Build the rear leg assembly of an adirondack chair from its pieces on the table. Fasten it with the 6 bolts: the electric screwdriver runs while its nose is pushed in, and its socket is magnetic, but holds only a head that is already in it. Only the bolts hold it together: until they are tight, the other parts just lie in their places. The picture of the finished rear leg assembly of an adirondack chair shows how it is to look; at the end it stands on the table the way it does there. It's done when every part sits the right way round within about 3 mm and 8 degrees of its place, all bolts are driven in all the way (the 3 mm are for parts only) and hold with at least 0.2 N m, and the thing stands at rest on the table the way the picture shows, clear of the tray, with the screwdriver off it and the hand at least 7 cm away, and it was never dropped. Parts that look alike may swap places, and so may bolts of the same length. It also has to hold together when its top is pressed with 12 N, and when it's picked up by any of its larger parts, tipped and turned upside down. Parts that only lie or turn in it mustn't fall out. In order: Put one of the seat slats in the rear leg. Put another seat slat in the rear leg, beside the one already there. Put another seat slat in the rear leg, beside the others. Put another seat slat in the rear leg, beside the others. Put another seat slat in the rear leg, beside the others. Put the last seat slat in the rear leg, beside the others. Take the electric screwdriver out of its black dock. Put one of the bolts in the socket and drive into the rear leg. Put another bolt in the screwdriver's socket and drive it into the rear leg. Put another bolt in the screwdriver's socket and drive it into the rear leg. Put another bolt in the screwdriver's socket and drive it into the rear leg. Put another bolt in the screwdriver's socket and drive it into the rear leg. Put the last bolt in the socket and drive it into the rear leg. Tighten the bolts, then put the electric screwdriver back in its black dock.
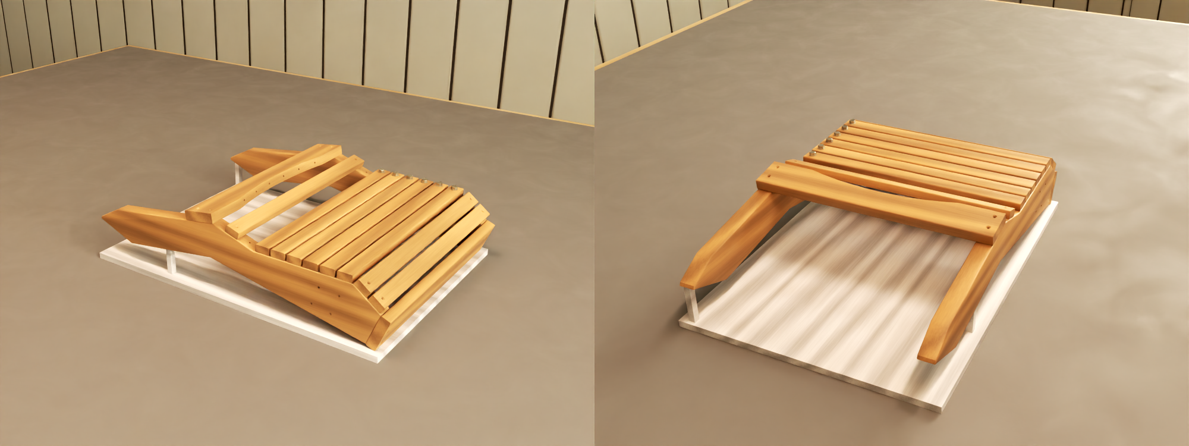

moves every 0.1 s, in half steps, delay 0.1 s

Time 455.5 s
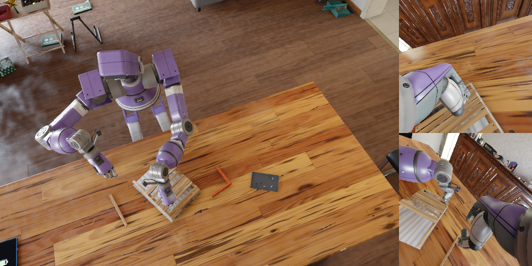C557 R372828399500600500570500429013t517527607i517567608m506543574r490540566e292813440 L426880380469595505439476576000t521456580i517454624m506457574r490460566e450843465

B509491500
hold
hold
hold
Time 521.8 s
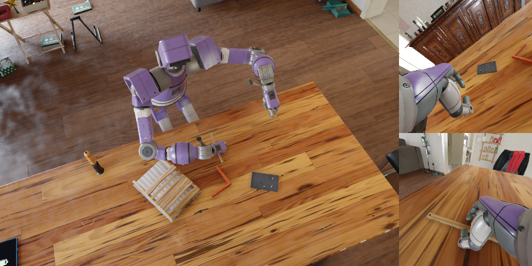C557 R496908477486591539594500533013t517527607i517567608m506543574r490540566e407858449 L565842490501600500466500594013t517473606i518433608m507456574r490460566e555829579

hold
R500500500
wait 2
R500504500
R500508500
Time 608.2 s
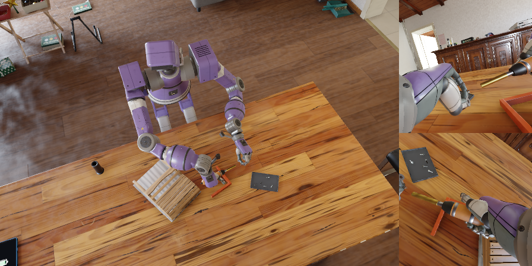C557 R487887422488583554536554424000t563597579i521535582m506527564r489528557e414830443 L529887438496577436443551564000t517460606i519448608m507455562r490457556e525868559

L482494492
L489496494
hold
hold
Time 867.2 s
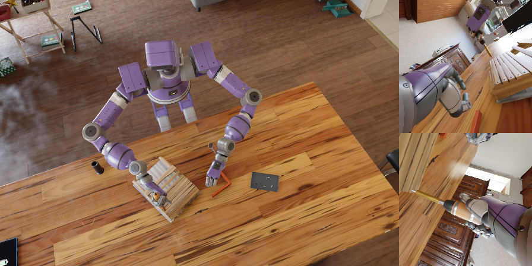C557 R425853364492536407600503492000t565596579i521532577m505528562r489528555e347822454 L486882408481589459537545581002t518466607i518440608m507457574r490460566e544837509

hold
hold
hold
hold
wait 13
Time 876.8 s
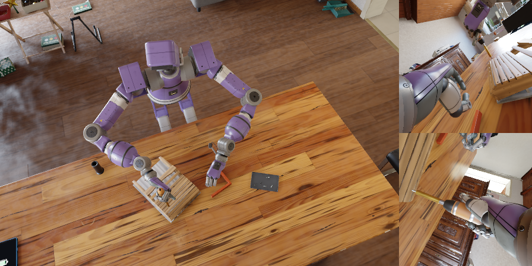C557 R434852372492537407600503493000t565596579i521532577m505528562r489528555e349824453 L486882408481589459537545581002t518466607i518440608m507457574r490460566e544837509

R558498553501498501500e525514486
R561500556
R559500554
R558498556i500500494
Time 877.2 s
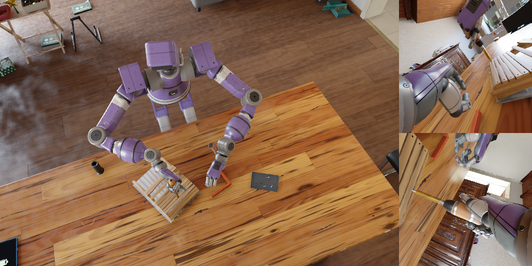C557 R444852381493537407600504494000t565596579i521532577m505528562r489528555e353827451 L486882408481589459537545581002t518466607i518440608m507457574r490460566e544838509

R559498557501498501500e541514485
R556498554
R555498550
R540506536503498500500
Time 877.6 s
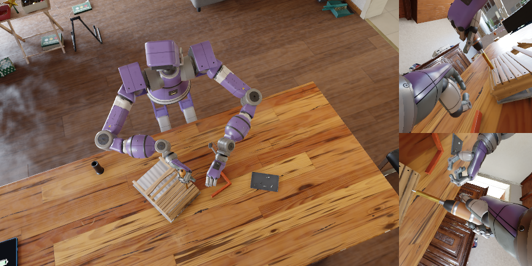C557 R456851393494537407600505495000t565596579i521532577m505528562r489528555e361831448 L486881408481589459537545581002t518466607i518440608m507457574r490460566e544837509

R526506523
R509506510
hold
R500500500500500500500
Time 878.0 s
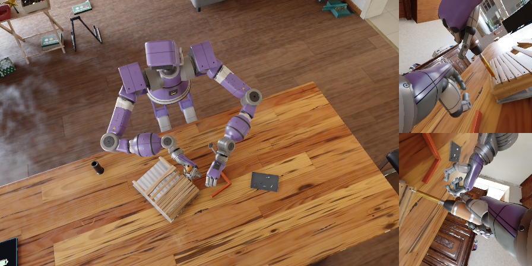C557 R462853398495538407600505496000t565596579i521532577m505528562r489528555e367834447 L486882408481589459537545581002t518466607i518440608m507457574r490460566e544837509

hold
R500500500
hold
hold
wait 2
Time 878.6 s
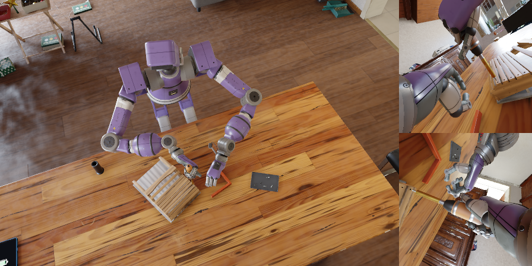C557 R462853398495537407600505496000t565596579i521532577m505528562r489528555e367834447 L486882408481589459537545581002t518466607i518440608m507457574r490460566e544837509

hold
hold
hold
hold
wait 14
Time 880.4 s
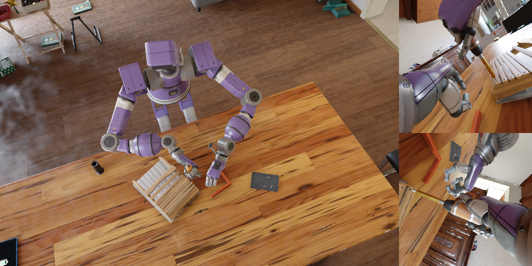C557 R462853398495537407600505496000t565596579i521532577m505528562r489528555e367834447 L486882408481589459537545581002t518466607i518440608m507457574r490460566e544837509

hold
hold
hold
hold
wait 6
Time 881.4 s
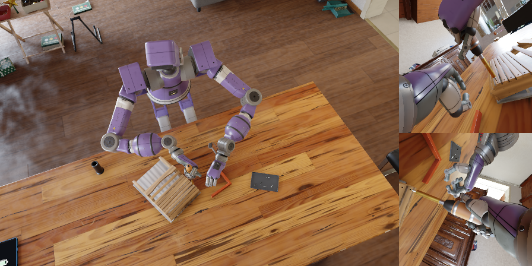C557 R462853398495537407600505496000t565596579i521532577m505528562r489528555e367834447 L486882408481589459537545581002t518466607i518440608m507457574r490460566e544837509

hold
hold
hold
hold
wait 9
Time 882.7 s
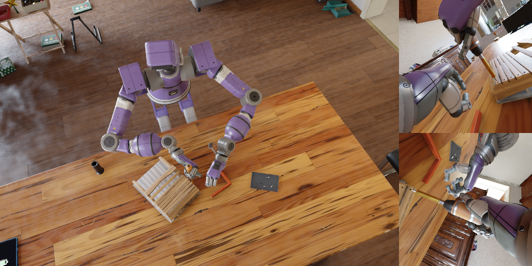C557 R462853398495537407600505496000t565596579i521532577m505528562r489528555e367834447 L486882408481589459537545581002t518466607i518440608m507457574r490460566e544837509

R500502500
R500504500
R500508500
R500508500
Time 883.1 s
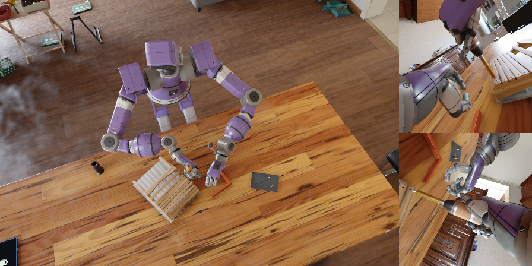C557 R462854398495537407600505496000t565596579i521532577m505528562r489528555e367834447 L486882408481589459537545581002t518466607i518440608m507457574r490460566e544837509

R500506500
hold
R500502500
hold
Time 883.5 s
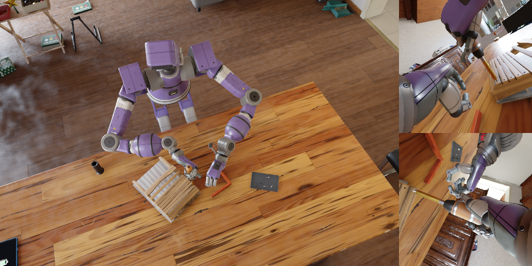C557 R462855398495537407600505496000t565596579i521532577m505528562r489528555e367835447 L486882408481589459537545581002t518466607i518440608m507457574r490460566e544837509

R501502501
hold
R500502503
R499502501
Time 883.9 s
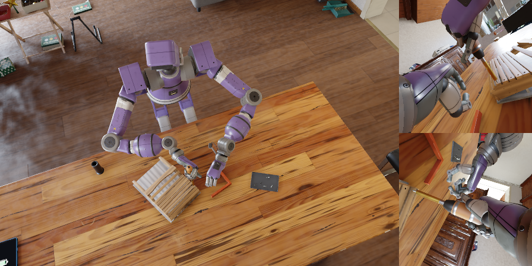C557 R462855398495537407600505496000t565596579i521532577m505528562r489528555e367835447 L486882408481589459537545581002t518466607i518440608m507457574r490460566e544837509

hold
R497502500
R499502499
R500502497
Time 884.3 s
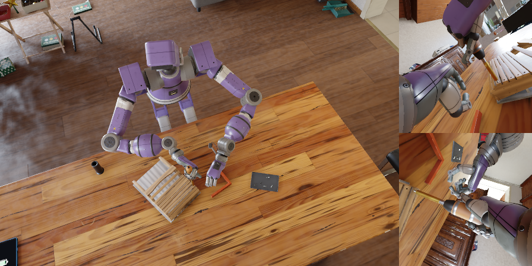C557 R462856398495537407600505496000t565596579i521532576m505528562r489528555e366835448 L486882408481589459537545581002t518466607i518440608m507457574r490460566e544837509

R501502499
R501502501
R501502504i501500494
R500502506
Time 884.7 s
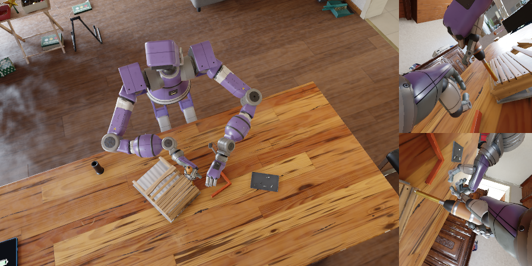C557 R462856398495537407600505496000t565596579i521532576m505528562r489528555e367836448 L486882408481589459537545581002t518466607i518440608m507457574r490460566e544837509

R498502504
R494504502
R494502500
hold
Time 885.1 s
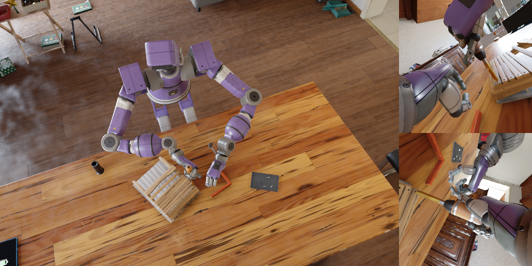C557 R461857399495537407600505496000t565596579i521532576m505528562r489527555e366836448 L486882408481589459537545581002t518466607i518440608m507457574r490460566e544837509

R501500499
hold
hold
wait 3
Re521606556
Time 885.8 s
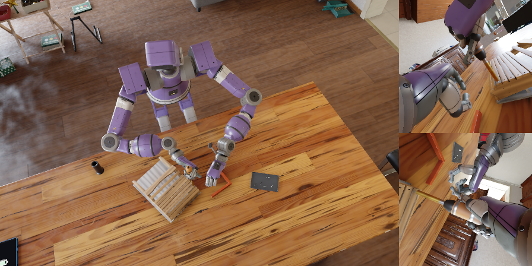C557 R461857398495538407600505496000t565596579i521532576m505528562r489528555e366836448 L486882408481589459537545581002t518466607i518440608m507457574r490460566e544837509

hold
Ri500500494
hold
hold
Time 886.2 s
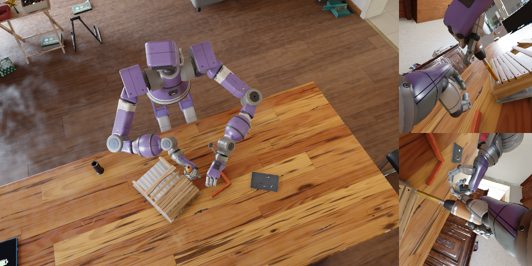C557 R462857399495538408600505496000t565596579i521532576m505528562r489528555e369849455 L486881408481589459537545581002t518466607i518440608m507457574r490460566e544838509

hold
hold
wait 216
R500500497
hold
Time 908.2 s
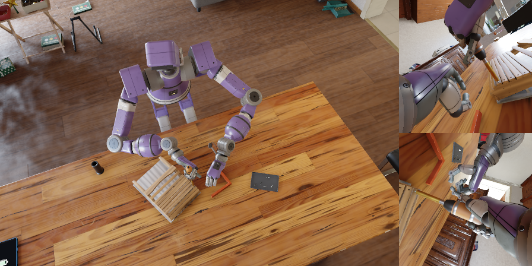C557 R461857398495538408600505496000t565596579i521532576m505528562r489528555e369849455 L486882408481589459537545581002t518466607i518440608m507457574r490460566e544838509

hold
hold
hold
hold
hold
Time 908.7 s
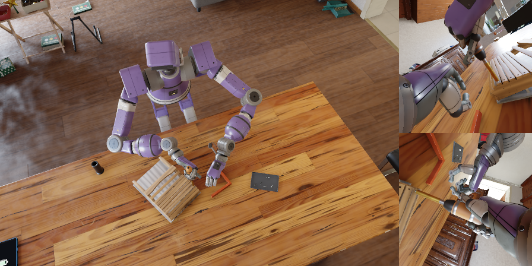C557 R461857398495538408600505496000t565596579i521532576m505528562r489528555e369849455 L486882408481589459537545581002t518466607i518440608m507457574r490460566e544838509

R499500499
hold
hold
hold
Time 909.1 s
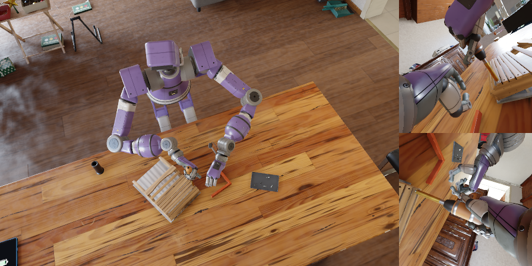C557 R461857398494538408600505496000t565596579i521532576m505528562r489528555e369849455 L486882408481589459537545581002t518466607i518440608m507457574r490460566e544837509

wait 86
R501500501
hold
hold
hold
hold
hold
hold
hold
hold
hold
hold
hold
hold
hold
hold
hold
hold
hold
hold
hold
hold
hold
hold
hold
hold
hold
hold
hold
hold
hold
hold
hold
hold
hold
hold
hold
hold
hold
hold
hold
hold
hold
hold
hold
hold
hold
hold
hold
hold
hold
hold
hold
hold
hold
hold
hold
hold
R500504500
R500506500
R500508500
R500508497
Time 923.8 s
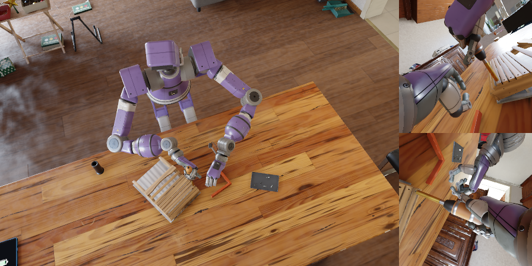C557 R461857398495538407600505496000t565596579i521532576m505528562r489528555e369849455 L486881408481589459537545581002t518466607i518440608m507457574r490460566e544837509

hold
hold
R499508499
hold
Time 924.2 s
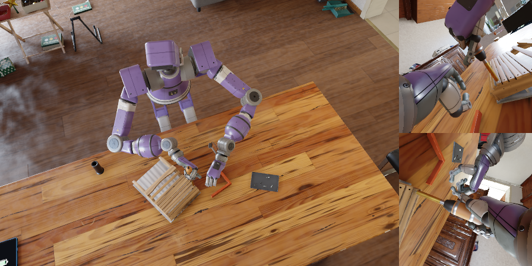C557 R462857398495538408600505496000t565596579i521532576m505528562r489528555e369849455 L486882408481589459537545581002t518466607i518440608m507457574r490460566e544838509

hold
R499508499
hold
hold
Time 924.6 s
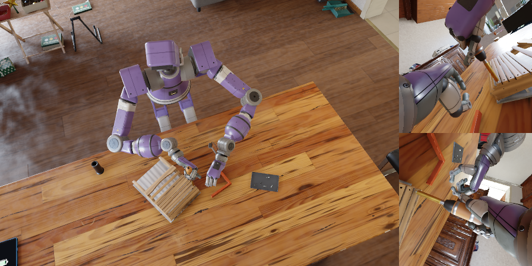C557 R462858398495538408600504496000t565596579i521532576m505528562r489528555e369849455 L486882408481589459537545581002t518466607i518440608m507457574r490460566e544838509

R500508497
hold
R499508499
R499508499
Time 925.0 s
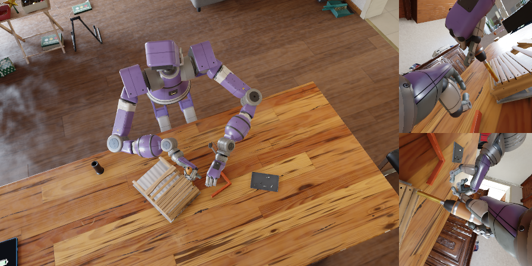C557 R462858398495538408600504496000t565596579i521532576m505528562r489528555e369849455 L486881409481589459537545581002t518466607i518440608m507457574r490460566e544838509

hold
hold
R499508499
hold
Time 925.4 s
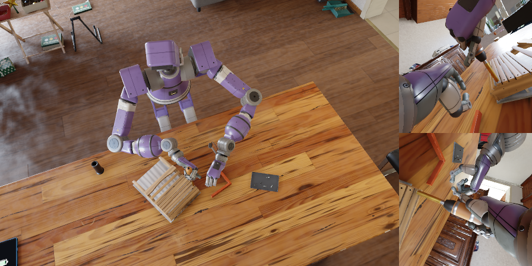C557 R462858398495538408600504496000t565596579i521532576m505528562r489528555e369849455 L486881409481589459537545581002t518466607i518440608m507457574r490460566e544838509

R499508499
hold
hold
hold
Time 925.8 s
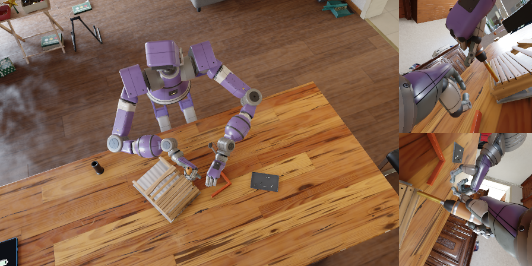C557 R462858398495538408600504496000t565596579i521532576m505528562r489528555e369849455 L486881408481589459537545581002t518466607i518440608m507457574r490460566e544838509

Re519550537
hold
hold
hold
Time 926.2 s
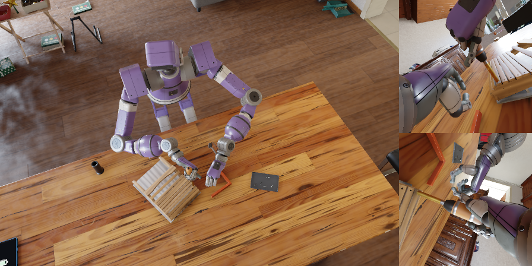C557 R462858398495539408600504496000t565596579i521532576m505528562r489528555e371855459 L486882409481589459537545581002t518466607i518440608m507457574r490460566e544838509

hold
hold
hold
hold
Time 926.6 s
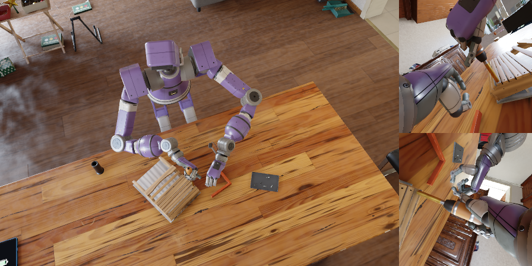C557 R461858398495538408600504496000t565596579i521532576m505528562r489528555e371855460 L486881408481589459537545581002t518466607i518440608m507457574r490460566e544837509

hold
hold
hold
hold
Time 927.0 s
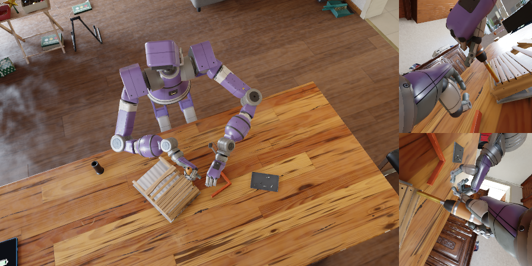C557 R461858398495538408600504496000t565596579i521532576m505528562r489528555e371855460 L486881408481589459537545581002t518466607i518440608m507457574r490460566e544837509

hold
hold
hold
hold
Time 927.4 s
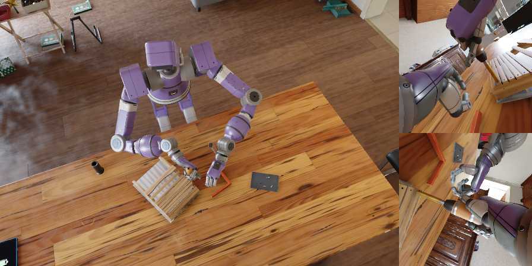C557 R461858398495538408600504496000t565596579i521532576m505528562r489528555e371855460 L486881408481589459537545581002t518466607i518440608m507457574r490460566e544837509

hold
hold
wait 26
R500506497
R500508497
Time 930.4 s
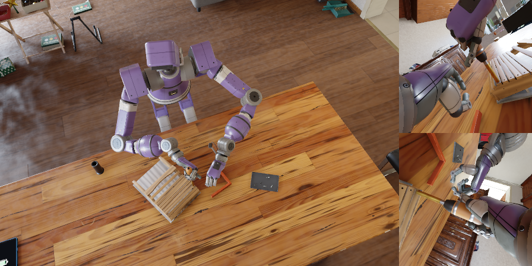C557 R461858398495538408600504496000t565596579i521532576m505528562r489528555e371855460 L486881408481589459537545581002t518466607i518440608m507457574r490460566e544837509

R499510499
hold
hold
R500508497
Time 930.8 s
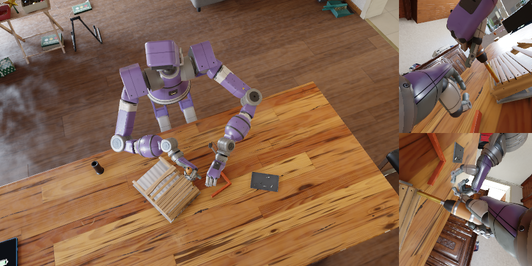C557 R461859398495538408600504496000t565596579i521532576m505528562r489528555e371856460 L486881409481589459537545581002t518466607i518440608m507457574r490460566e544837509

hold
R500508497
R499510499
hold
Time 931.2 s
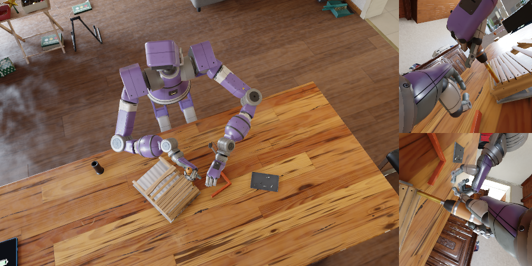C557 R462859398495539408600504496000t565596579i521532576m505528562r489528555e371856460 L486881409481589459537545581002t518466607i518440608m507457574r490460566e544837509

hold
hold
Rr500502495
hold
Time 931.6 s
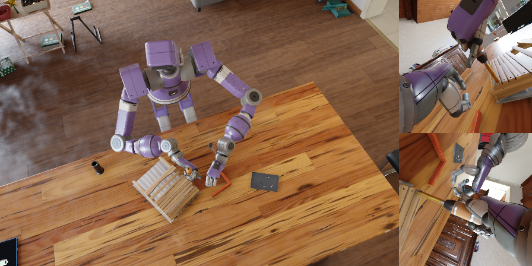C557 R462859398495539408600504496000t565596579i521532576m505528562r489528555e371856460 L486881409481589459537545581002t518466607i518440608m507457574r490460566e544837509

R500510497
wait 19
R499510499
hold
hold
hold
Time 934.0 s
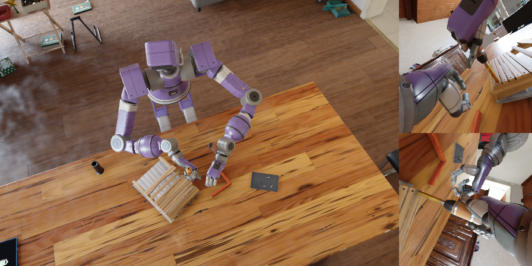C557 R462859398495539408600504496000t565596579i521532575m505528562r489527554e371856460 L486881409481589459537545581002t518466607i518440608m507457574r490460566e544837509

hold
Re522544540
hold
Ri500500494
hold
